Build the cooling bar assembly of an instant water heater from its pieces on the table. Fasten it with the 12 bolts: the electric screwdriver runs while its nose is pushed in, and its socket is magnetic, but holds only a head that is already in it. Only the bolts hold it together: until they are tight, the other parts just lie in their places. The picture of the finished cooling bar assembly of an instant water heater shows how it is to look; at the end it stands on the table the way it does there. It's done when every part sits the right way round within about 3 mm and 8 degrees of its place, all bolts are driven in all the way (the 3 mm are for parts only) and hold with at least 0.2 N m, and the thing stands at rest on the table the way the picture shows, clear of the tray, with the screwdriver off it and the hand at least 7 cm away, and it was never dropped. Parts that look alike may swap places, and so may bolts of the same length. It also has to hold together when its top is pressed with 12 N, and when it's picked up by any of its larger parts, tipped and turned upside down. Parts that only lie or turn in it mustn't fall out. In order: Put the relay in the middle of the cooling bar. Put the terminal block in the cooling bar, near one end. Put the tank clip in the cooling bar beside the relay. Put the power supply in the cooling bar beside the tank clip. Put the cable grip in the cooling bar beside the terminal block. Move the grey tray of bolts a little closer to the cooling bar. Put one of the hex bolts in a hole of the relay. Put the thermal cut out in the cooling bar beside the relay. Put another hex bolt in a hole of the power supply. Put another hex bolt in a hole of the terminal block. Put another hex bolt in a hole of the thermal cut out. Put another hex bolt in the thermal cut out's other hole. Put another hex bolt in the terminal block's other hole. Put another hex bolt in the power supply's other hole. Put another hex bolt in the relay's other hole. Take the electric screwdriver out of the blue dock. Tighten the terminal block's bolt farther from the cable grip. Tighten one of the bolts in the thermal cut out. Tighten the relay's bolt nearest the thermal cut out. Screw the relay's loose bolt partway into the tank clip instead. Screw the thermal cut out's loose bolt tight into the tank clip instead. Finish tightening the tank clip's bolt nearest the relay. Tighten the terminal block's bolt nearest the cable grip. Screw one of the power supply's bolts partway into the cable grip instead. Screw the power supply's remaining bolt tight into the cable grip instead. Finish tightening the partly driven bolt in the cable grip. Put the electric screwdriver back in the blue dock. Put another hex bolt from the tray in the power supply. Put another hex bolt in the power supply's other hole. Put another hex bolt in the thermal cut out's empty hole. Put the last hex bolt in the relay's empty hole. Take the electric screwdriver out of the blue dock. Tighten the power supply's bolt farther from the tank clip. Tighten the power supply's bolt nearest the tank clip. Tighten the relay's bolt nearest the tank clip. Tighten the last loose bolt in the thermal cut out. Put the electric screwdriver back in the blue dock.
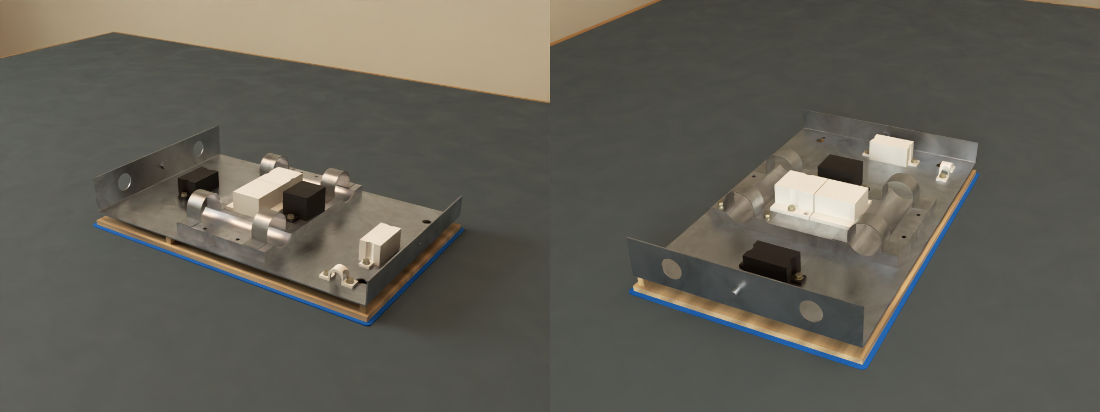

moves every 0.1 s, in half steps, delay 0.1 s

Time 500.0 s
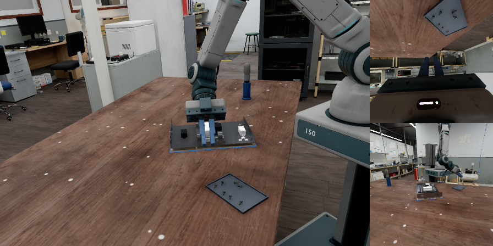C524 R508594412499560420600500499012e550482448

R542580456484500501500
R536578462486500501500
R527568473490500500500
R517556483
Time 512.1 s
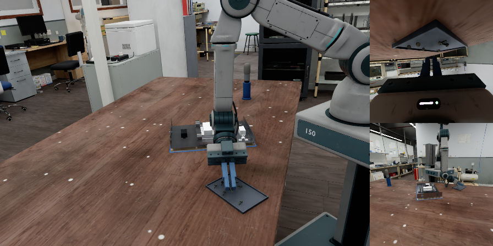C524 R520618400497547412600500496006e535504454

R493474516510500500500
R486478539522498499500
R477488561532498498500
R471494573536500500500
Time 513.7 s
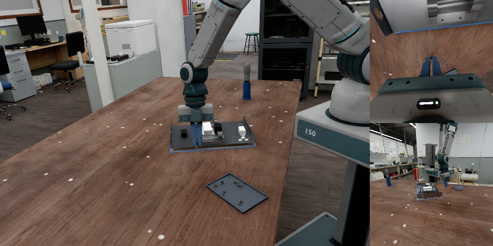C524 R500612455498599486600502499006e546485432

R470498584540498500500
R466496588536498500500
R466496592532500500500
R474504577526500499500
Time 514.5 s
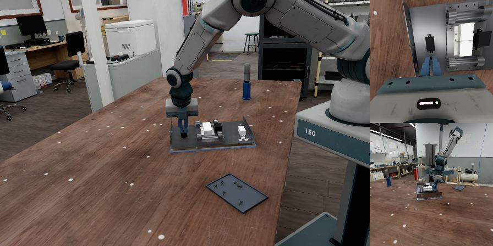C524 R489615484498597525600502501006e537499423

R500522508
R502514504
hold
hold
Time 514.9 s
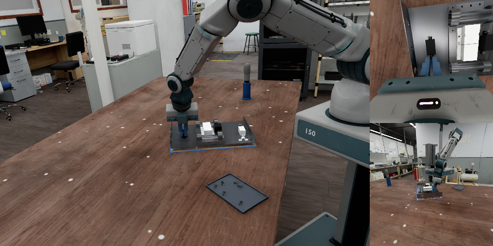C524 R489619486498597526600502501006e535502424

hold
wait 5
R500504502
R500508504
R500508504
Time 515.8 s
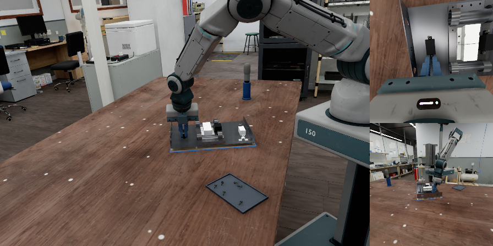C524 R489619486497597526600502501006e535502424

R500506504
R500504502
R500504500
R500502500
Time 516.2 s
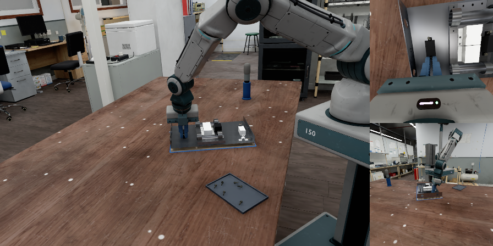C524 R489620487497597526600502501006e535503425

hold
R498502500
hold
R500502500
R500504500
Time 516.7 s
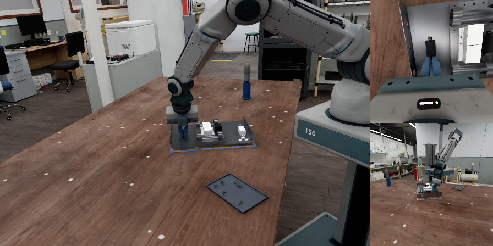C524 R489621487497597526600502501006e534504425

R500506500
hold
R502508500
R502510500
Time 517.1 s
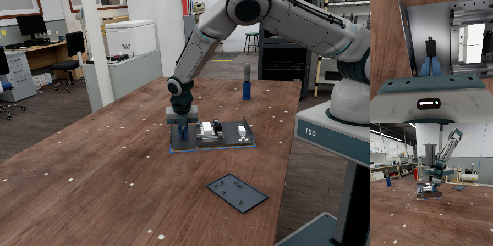C524 R488621487497597526600503501006e534504425

hold
R500500500500500500500
hold
hold
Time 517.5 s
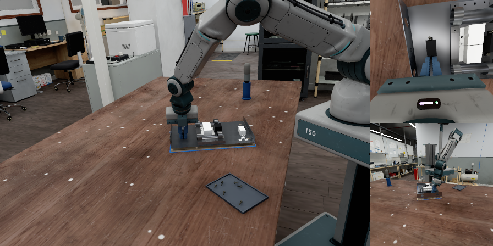C524 R488621487497596526600503501006e534504425

hold
hold
hold
hold
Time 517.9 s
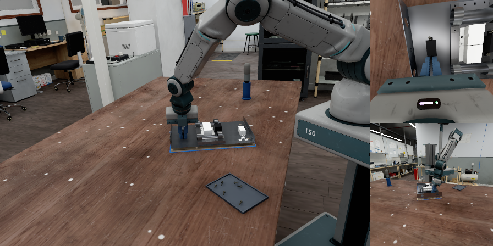C524 R488621487497596526600503501006e534504425

hold
hold
R504500502498500498500
R504502502
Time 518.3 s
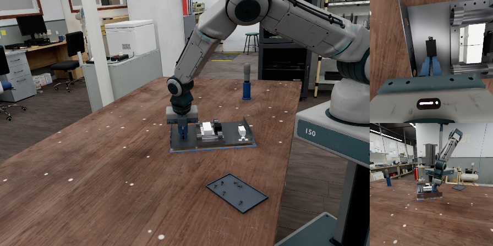C524 R488621487497596526600503501006e534504425

R502504502
R500506500
R500508500
R500510502
R502510502
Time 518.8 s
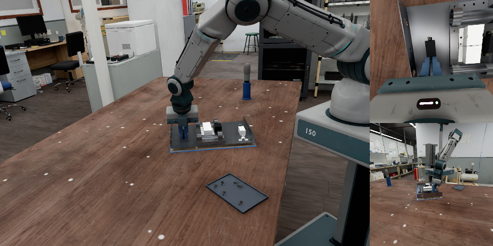C524 R489621487498597526600502501006e534504426

R500500500
hold
hold
hold
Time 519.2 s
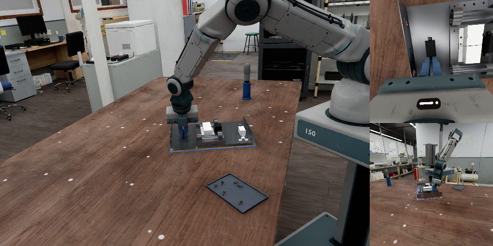C524 R489621487498597525600502501006e534504426

hold
hold
hold
hold
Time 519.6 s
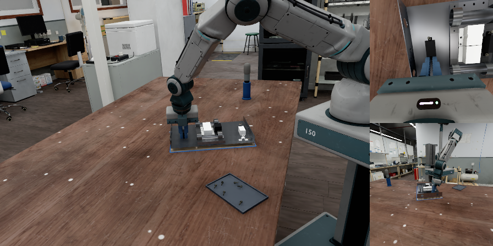C524 R489621487498597525600502501006e534504426

hold
hold
hold
hold
R500504500
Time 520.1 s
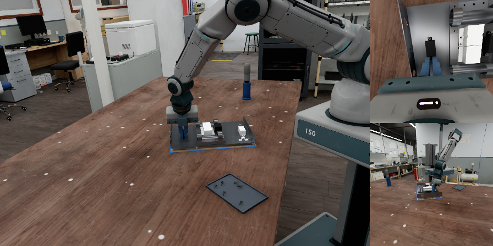C524 R489621487498597525600502501006e534504426

R500506500
R500508500
R500510500
R500512502500500500500
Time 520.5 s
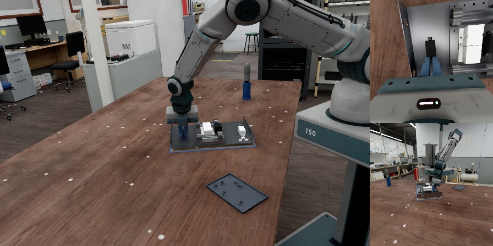C524 R489621487498597526600502501006e534504426

R500500500
hold
hold
hold
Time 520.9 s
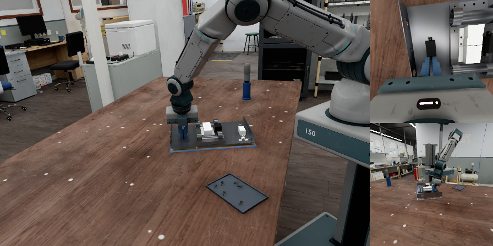C524 R489621487498597526600502501006e534504425

hold
hold
hold
hold
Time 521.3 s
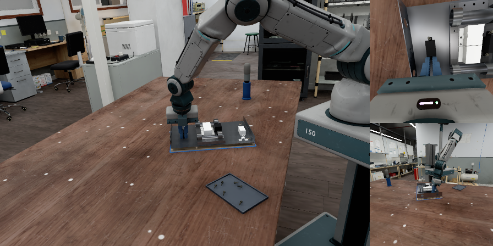C524 R489621487498597526600502501006e534504426

hold
hold
R500502500
R500504500
R500506500
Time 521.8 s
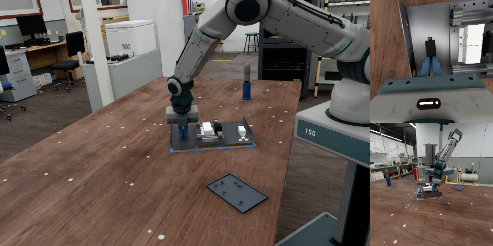C524 R489621487498597526600502501006e534504426

R500510500
hold
R500500500
hold
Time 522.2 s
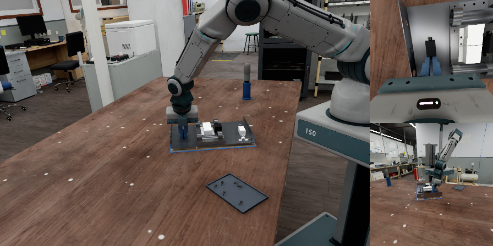C524 R489621487497597526600502501006e534504425

hold
hold
hold
hold
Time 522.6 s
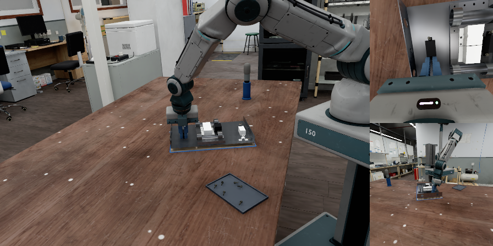C524 R489621487498597526600502501006e534504426

hold
hold
hold
hold
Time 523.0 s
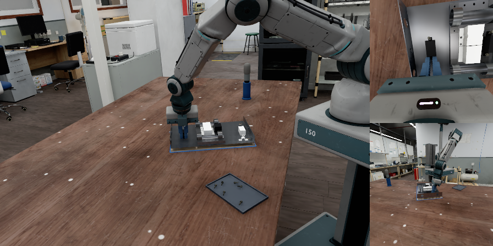C524 R489621487498597526600502501006e534504426

R500502500
R500504500
R500506500
R500508500
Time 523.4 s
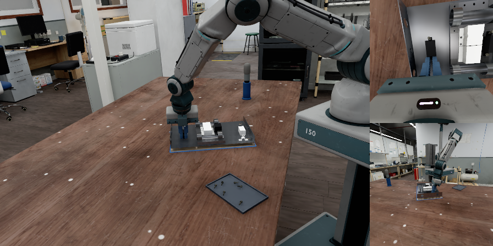C524 R489621487498597526600502501006e534504426

R502510502
hold
R500500500
hold
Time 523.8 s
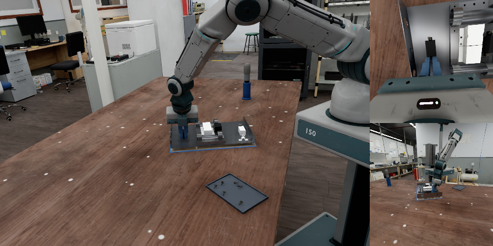C524 R489621487497597526600502501006e534504425

hold
hold
hold
hold
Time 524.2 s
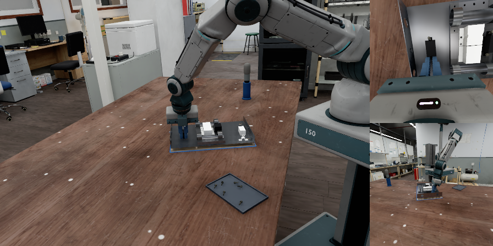C524 R489621487498597526600502501006e534504426

hold
hold
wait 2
R500502500
R500506500
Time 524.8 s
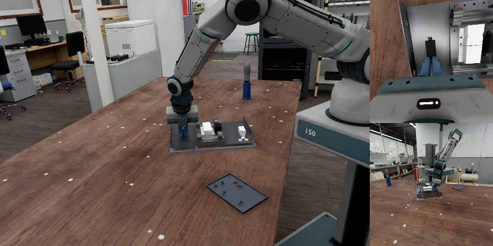C524 R489621487498597526600502501006e534504426

R500508500
R500510500
R500512502
R500500500
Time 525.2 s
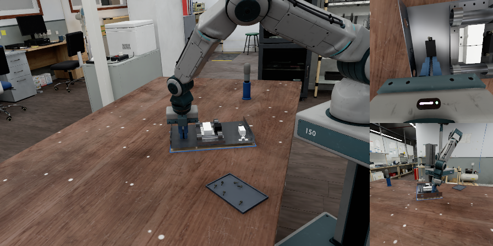C524 R489621487497597526600502501006e534504425

hold
hold
hold
hold
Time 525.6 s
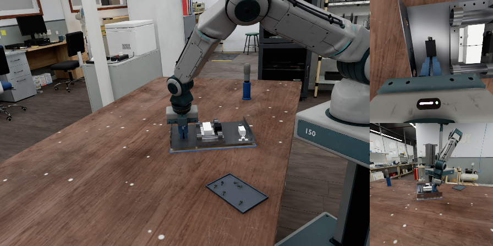C524 R489621487498597526600502501006e534504425

hold
hold
hold
hold
hold
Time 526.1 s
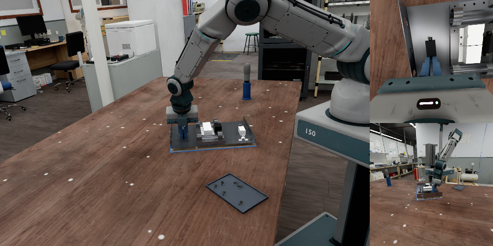C524 R489621487498597526600502501006e534504426

R502502500
R500506500
R500508500
R500510500
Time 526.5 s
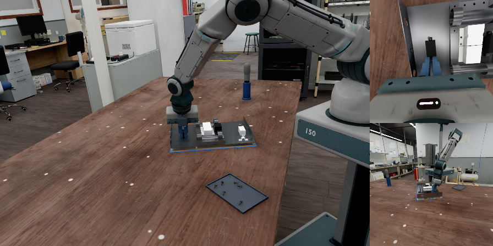C524 R489621487497597526600502501006e534504426

hold
R500500500
hold
hold
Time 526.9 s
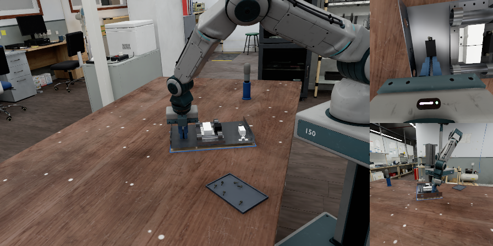C524 R488621487498597526600502501006e534504425

hold
hold
hold
hold
